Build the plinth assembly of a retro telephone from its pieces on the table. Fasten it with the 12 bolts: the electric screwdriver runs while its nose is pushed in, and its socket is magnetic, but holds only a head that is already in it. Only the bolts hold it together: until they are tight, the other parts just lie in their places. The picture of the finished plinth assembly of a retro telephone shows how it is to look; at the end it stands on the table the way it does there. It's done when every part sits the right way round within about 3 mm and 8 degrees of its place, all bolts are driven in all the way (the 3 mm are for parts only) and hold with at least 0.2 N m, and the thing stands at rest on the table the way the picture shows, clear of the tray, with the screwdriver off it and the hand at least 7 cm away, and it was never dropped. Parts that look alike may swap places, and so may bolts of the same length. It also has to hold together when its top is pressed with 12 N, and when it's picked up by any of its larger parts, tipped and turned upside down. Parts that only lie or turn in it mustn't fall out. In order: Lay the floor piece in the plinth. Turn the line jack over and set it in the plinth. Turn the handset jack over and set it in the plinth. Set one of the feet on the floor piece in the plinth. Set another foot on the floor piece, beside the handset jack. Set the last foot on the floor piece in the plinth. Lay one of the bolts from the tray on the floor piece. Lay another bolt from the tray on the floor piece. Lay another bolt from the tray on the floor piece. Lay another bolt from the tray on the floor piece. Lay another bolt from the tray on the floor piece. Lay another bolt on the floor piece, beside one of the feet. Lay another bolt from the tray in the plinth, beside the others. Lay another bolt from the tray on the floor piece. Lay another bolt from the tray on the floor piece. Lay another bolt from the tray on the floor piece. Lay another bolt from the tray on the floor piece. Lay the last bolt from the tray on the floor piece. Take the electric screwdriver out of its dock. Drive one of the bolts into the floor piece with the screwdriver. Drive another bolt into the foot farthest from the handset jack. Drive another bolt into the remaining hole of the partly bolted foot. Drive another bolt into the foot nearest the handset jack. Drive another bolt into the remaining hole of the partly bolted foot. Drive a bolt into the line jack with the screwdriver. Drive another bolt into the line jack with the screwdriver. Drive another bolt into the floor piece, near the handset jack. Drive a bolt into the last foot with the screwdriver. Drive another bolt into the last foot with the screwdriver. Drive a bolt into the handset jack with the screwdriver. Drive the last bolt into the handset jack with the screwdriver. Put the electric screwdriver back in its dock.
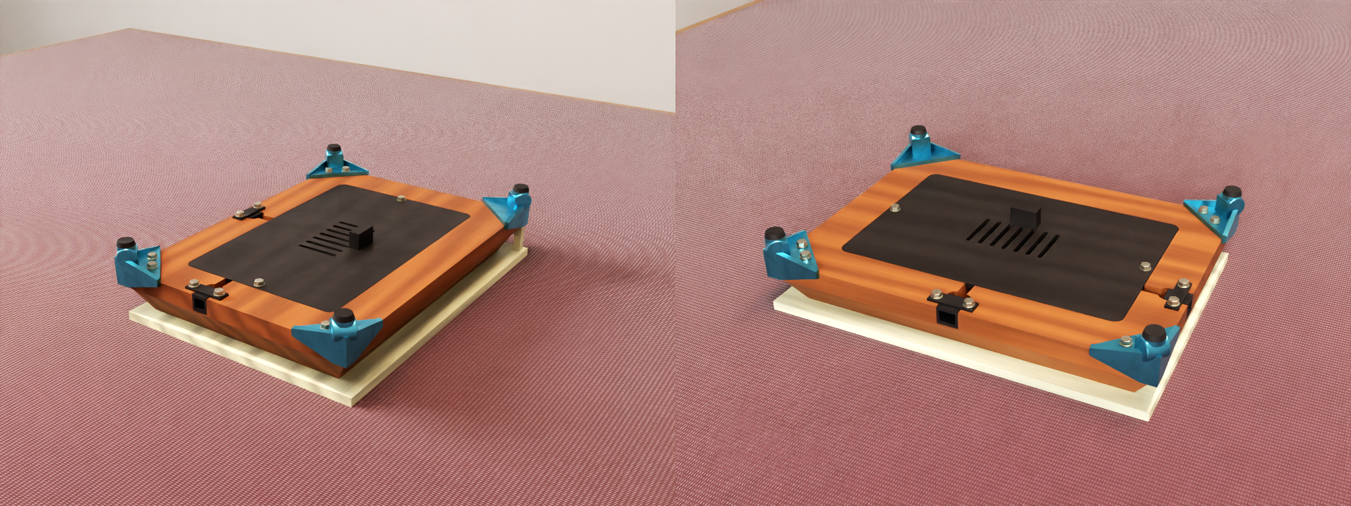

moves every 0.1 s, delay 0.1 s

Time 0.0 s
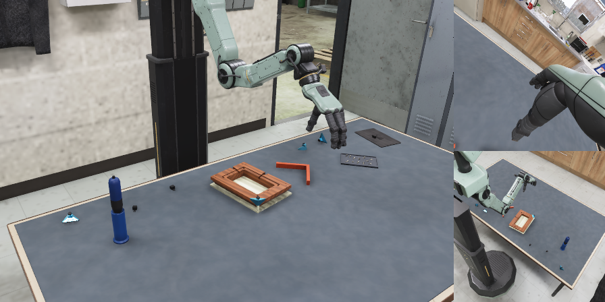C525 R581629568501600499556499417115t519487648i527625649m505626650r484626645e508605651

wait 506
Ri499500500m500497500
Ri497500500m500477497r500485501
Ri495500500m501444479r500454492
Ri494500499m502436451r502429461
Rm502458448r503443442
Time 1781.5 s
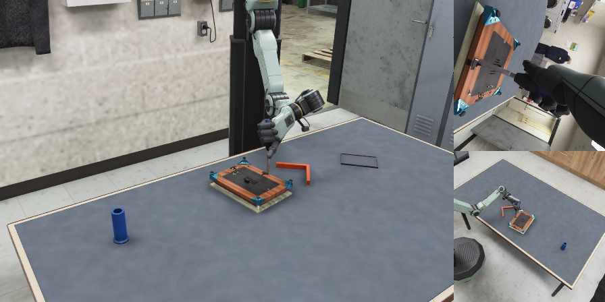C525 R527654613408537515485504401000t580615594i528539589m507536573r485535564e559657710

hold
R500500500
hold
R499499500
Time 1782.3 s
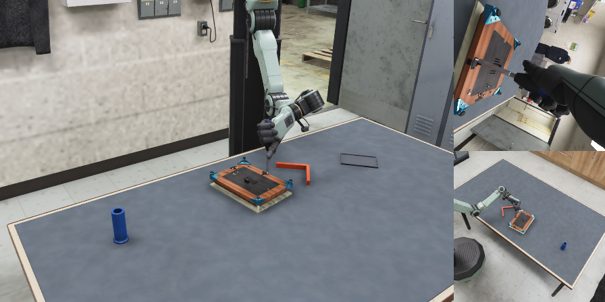C525 R527654613408536516485505401000t580615594i528539589m507536573r485535564e559657711

hold
hold
hold
hold
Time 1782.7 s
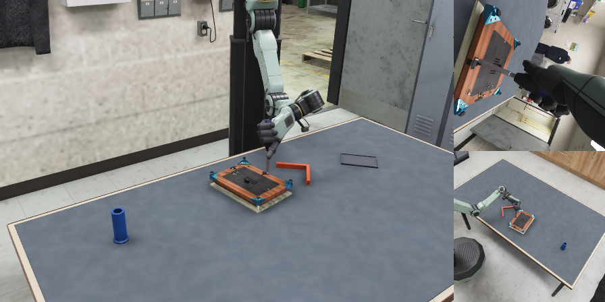C525 R527654613408536516485505401000t580615594i528539589m507536573r485535564e559657711

hold
hold
R500500501
R500501501
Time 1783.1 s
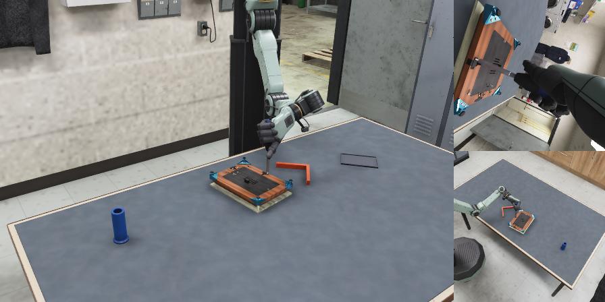C525 R527654613408536516485505401000t580615594i528539589m507536573r485535564e559657711

hold
hold
hold
hold
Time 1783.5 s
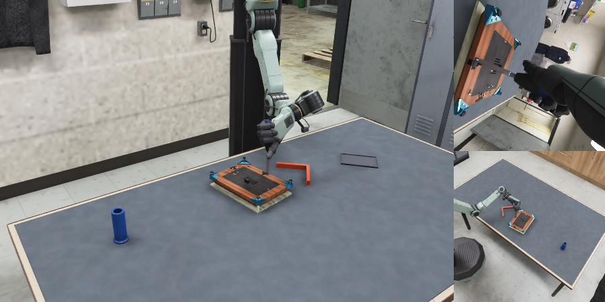C525 R527654613408536516485504401000t580615594i528539589m507536573r485535564e559657711

hold
hold
R500500500
hold
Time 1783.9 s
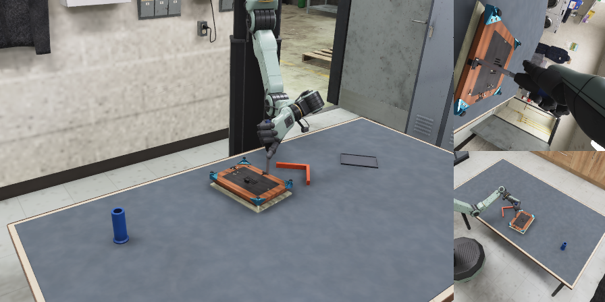C525 R527654613408536516485504401000t580615594i528539589m507536573r485535564e559657711

R500501500
R500502500
R500503501
R500503501
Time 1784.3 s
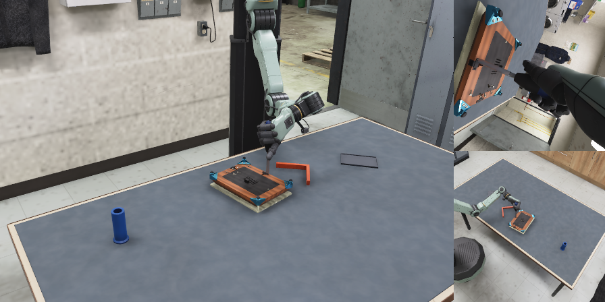C525 R527655613408536516485504401000t580615594i528539589m507536573r485535564e559657711

hold
R500504500
R500505500
R500505500
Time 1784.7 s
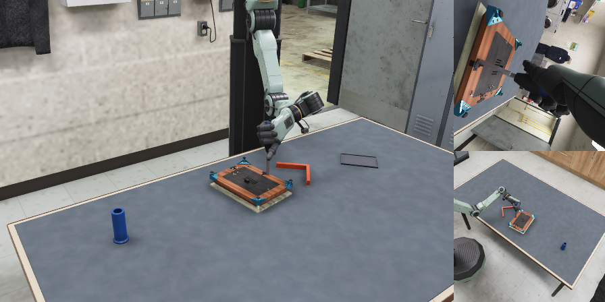C525 R527656614408537515485504401000t580615594i528539589m507536573r485535564e558657711

hold
R500504500
hold
R500504500
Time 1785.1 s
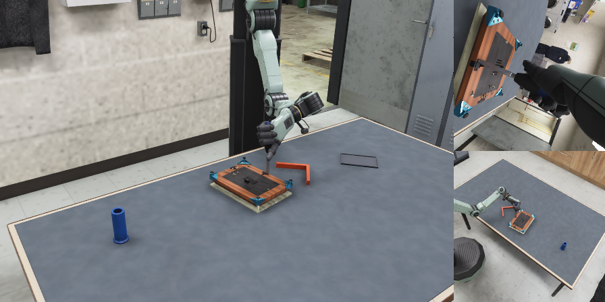C525 R527656614409537515485504401000t580615594i528539589m507536573r485535564e558657711

hold
hold
R500504500
hold
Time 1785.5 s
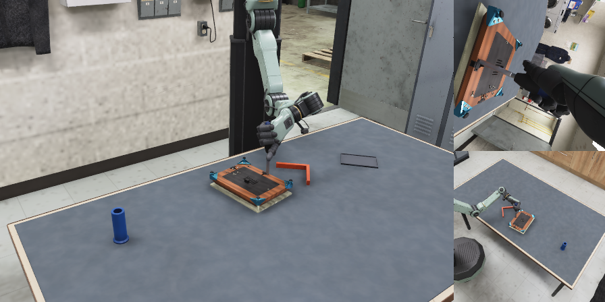C525 R527656614409537515485504401000t580615594i528539589m507536573r485535564e558657711

R500504500
hold
R500505500
hold
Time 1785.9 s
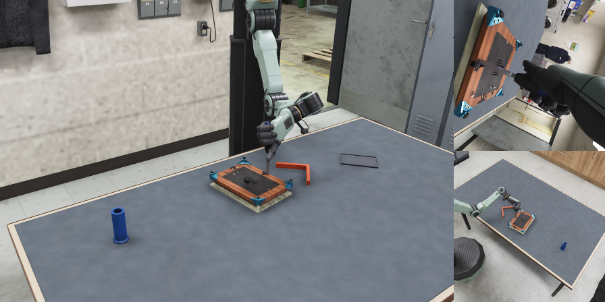C525 R526656614409538515485504401000t580615594i528539589m507536573r485535564e558658711

hold
hold
hold
hold
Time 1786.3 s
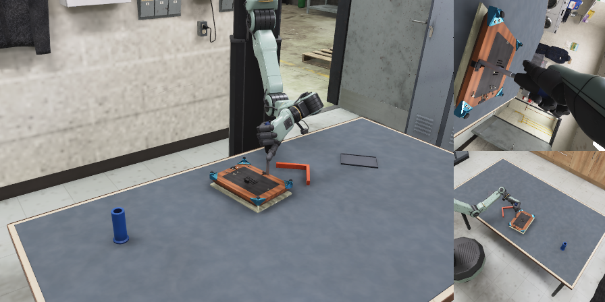C525 R526656614409538515485504401000t580615594i528539589m507536573r485535564e558658711

hold
R500504500
hold
R500505500
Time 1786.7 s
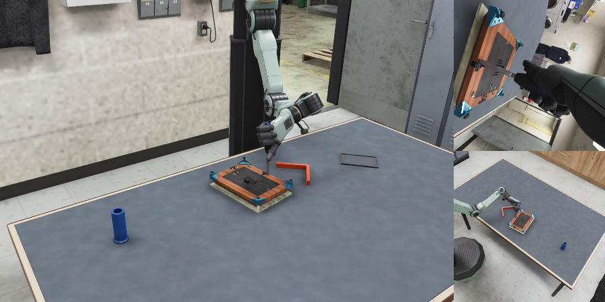C525 R526657614409538515485504401000t580615594i528539589m507536573r485535564e558658712

hold
hold
hold
hold
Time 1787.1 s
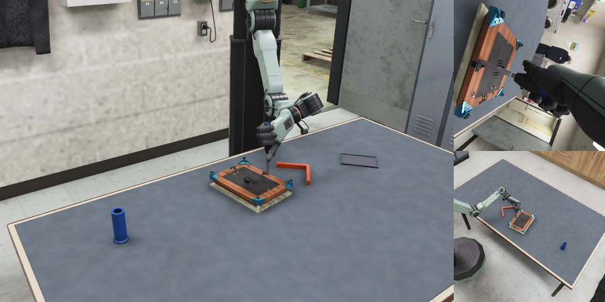C525 R526657614409538515485504401000t580615594i528539589m507536573r485535564e558658712

hold
hold
hold
R500504500
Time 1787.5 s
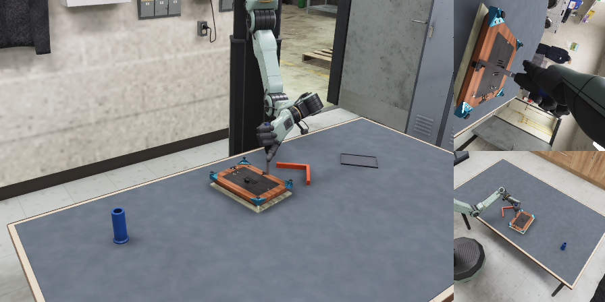C525 R526657614409538515485504401000t580615594i528539589m507536573r485535564e558658712

hold
hold
hold
hold
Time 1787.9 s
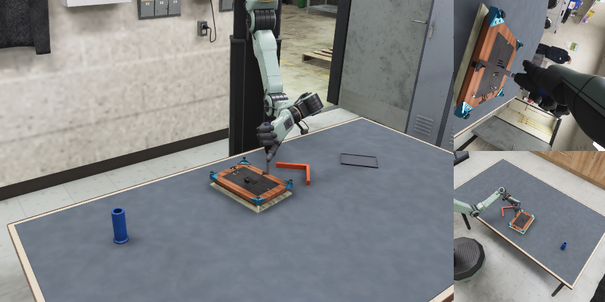C525 R526657614409538515485504401000t580615594i528539589m507536573r485535564e558658712

hold
hold
hold
hold
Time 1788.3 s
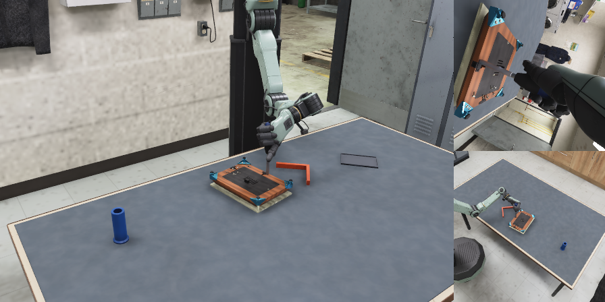C525 R526657614409538515485504401000t580615594i528539589m507536573r485535564e558658712

hold
hold
hold
hold
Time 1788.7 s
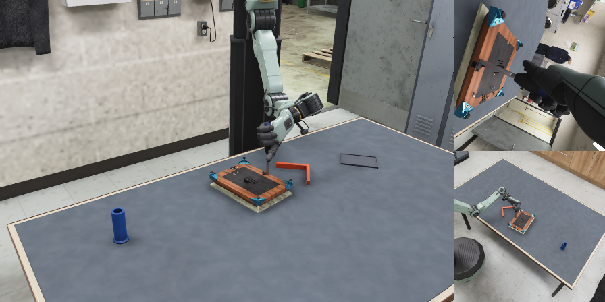C525 R526657614409538515485504401000t580615594i528539589m507536573r485535564e558658712

hold
hold
hold
R500502500
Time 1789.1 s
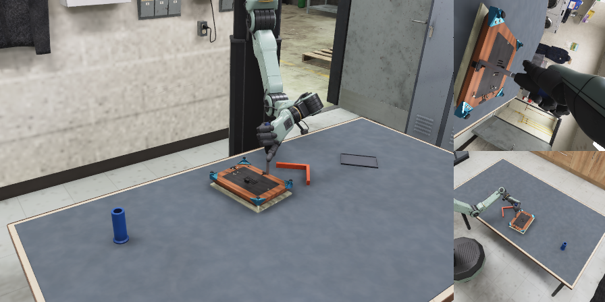C525 R526657614409538515485504401000t580615594i528539589m507536573r485535564e558658712

R500500500
R501499500
R501498500
R498500503498500499500
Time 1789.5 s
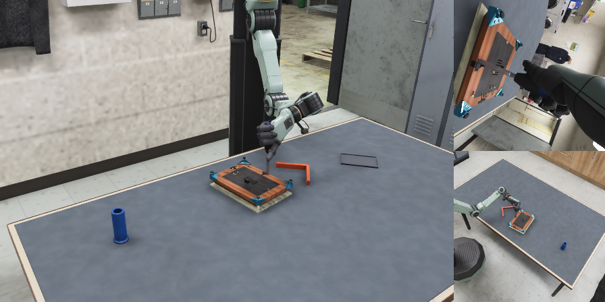C525 R527656614409537515485504401000t580615594i528539589m507536573r485535564e558658711

R495501507495500497500
R493502510492500494500
R492503512490500493500
R492504512490501493500r499504495
